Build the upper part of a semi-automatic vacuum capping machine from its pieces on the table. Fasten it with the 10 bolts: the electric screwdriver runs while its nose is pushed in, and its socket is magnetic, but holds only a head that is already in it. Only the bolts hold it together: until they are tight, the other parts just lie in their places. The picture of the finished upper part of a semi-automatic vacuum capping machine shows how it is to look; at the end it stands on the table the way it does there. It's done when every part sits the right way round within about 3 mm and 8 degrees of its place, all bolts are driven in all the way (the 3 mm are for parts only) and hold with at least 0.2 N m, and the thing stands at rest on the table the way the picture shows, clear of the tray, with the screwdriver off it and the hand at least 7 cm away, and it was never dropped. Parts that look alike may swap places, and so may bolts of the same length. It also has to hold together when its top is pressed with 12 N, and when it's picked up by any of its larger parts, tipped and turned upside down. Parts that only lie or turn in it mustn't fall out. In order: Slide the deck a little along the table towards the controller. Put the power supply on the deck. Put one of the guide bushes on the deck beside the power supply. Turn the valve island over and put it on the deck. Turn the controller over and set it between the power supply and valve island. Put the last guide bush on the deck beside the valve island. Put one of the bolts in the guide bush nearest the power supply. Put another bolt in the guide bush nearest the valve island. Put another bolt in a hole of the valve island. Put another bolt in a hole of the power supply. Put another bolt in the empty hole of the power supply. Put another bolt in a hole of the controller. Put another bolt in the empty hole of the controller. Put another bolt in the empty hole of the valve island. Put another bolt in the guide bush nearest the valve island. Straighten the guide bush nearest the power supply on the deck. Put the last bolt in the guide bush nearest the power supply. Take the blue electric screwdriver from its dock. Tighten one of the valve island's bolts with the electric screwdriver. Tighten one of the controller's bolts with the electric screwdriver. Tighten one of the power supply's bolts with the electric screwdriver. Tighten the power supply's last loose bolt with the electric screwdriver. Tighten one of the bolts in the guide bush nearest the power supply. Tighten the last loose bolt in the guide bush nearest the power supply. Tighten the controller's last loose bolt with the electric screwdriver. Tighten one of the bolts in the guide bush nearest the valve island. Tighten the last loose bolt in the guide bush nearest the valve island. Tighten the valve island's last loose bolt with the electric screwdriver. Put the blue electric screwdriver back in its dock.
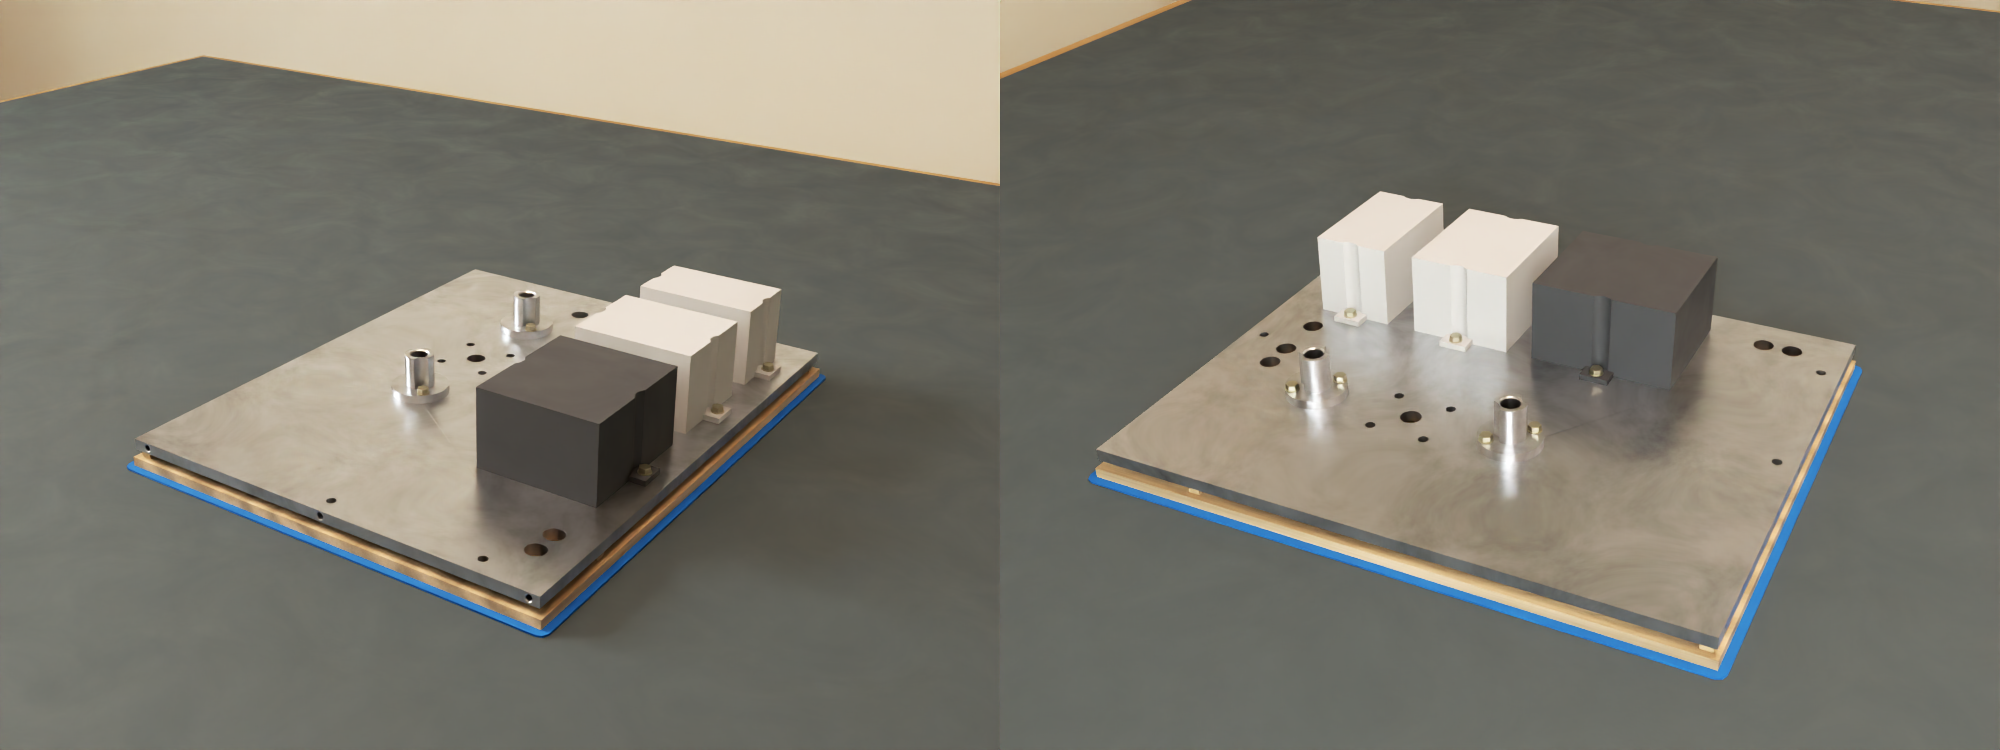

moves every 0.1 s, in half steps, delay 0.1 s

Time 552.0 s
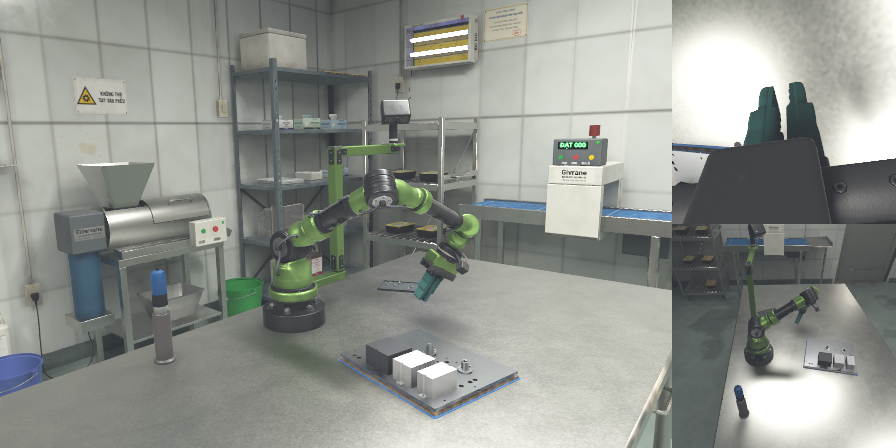C510 R554612581448585502577545545010e524532540

R494500610533466504500
R494500610533466504500
R495500612535466504500
R494500610535466504500
R495502609534466503500
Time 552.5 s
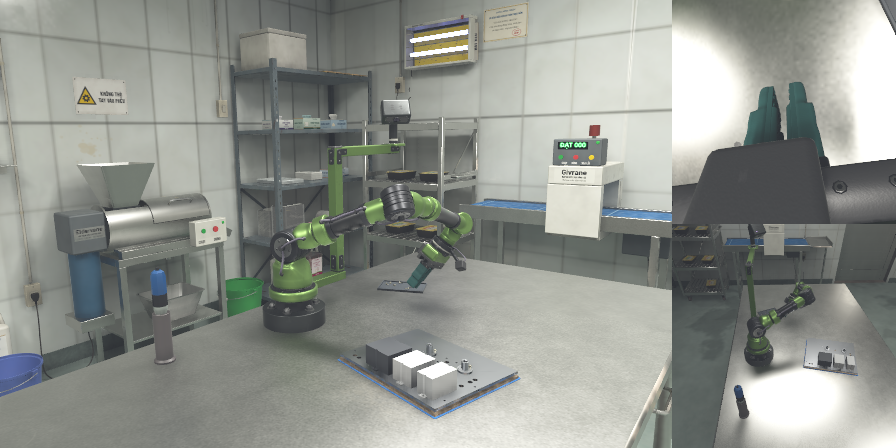C510 R553612613441580510551527581010e535542551

R495504606534468500500
R498508595531472500500
R500514579527478501500e521542550
R498518555518486501500
R500522531511492500500
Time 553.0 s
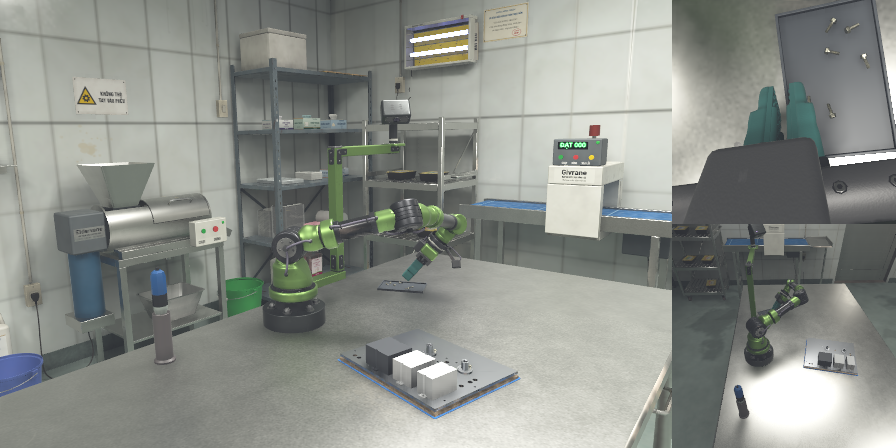C510 R552614638437576515527503596010e543552567

R503516514
R501510504501500499500
hold
hold
hold
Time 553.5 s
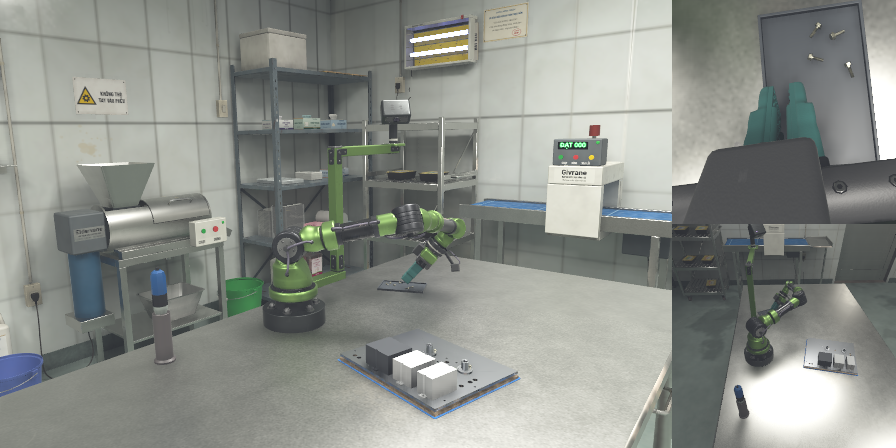C510 R552617641437576516525500597010e544556570

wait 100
R501500501501500501500
R501502501501500504500
R501506501503502511500
R501512501506506520500
R503514500507508524500
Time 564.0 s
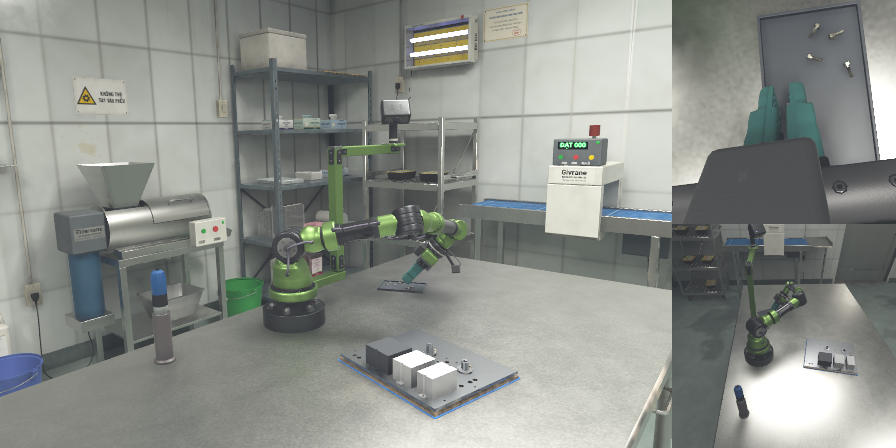C510 R552617641435574517525500597010e544557571

R501514499507508524500
R500512500504506516500
R500512500501502507500
R501506501500500503500
R500504500
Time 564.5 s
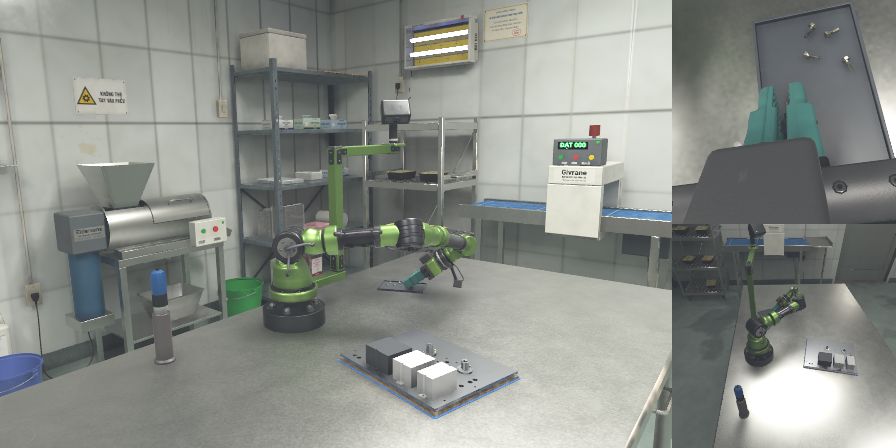C510 R553621641424561525531500595010e545565571

hold
hold
R500500500500500500490
hold
hold
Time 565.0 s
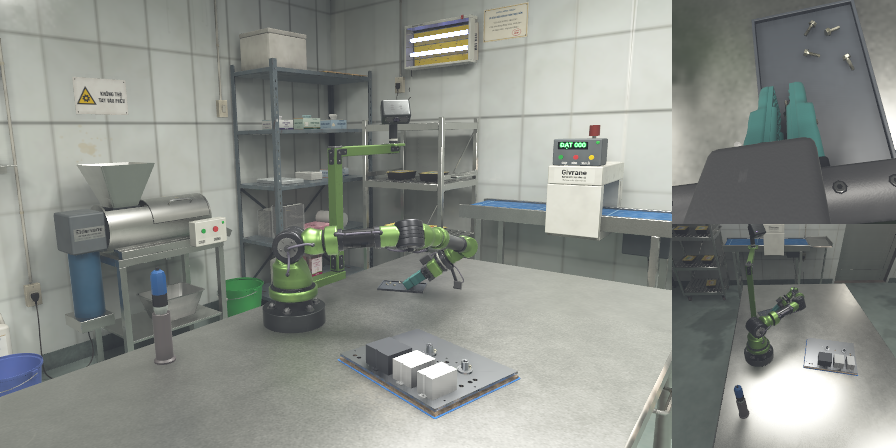C510 R553622641424560525531500595009e546565572

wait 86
R501498499
R501492499
R499480496497502500500
R497466489492506500500
R497450477486512500500e493464467
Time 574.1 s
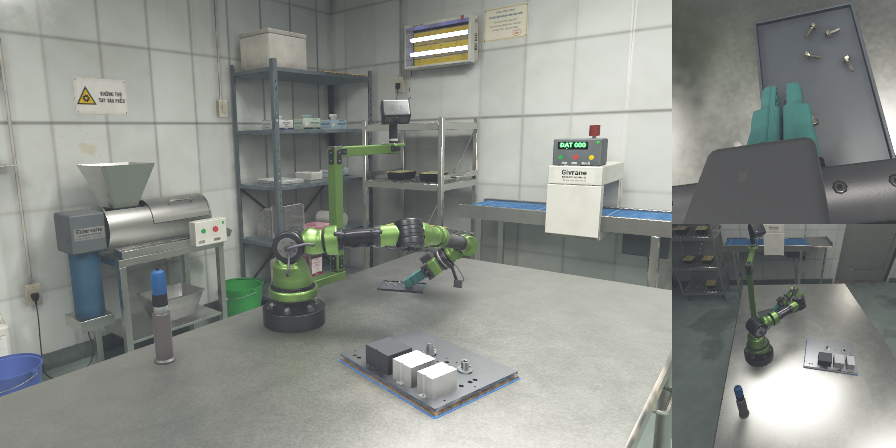C510 R553620641424560525531501595006e545564571

R497442463476520501500
R494448449467530501500
R493460439459536501500
R492476429456542501500
R493490425455546503500
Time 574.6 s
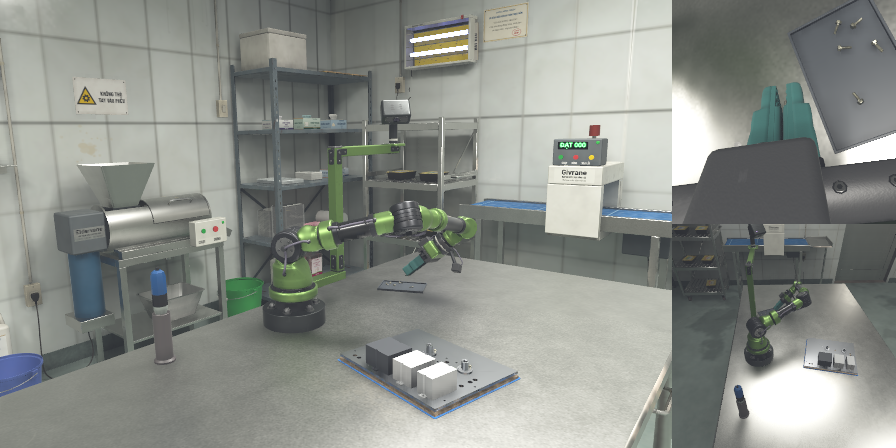C510 R551607630429566525551523583006e541551559

R495496424455548503500e461454440
R495496424455550503500
R495496421456550501500
R493496419458552503500
R493496422460554503500
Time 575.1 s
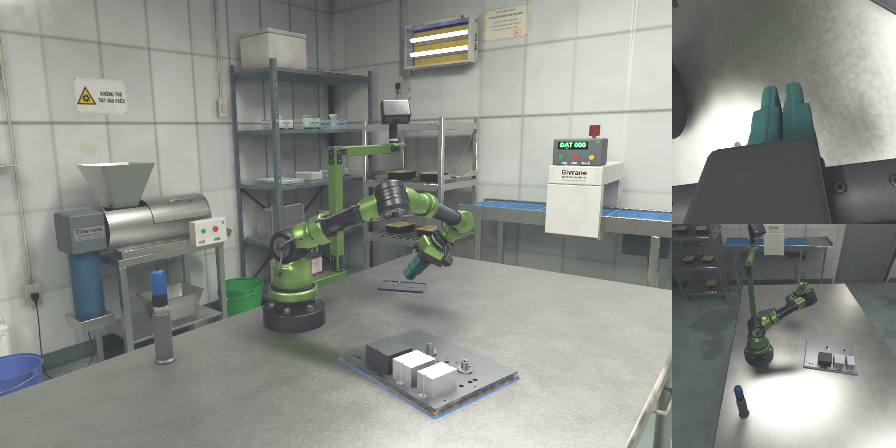C510 R549605609440575526578550537006e530537544

R493496425462554501500
R493496422462556501500
R495496421463556503500e443458477
R496498419466558503500
R496498419469558503500
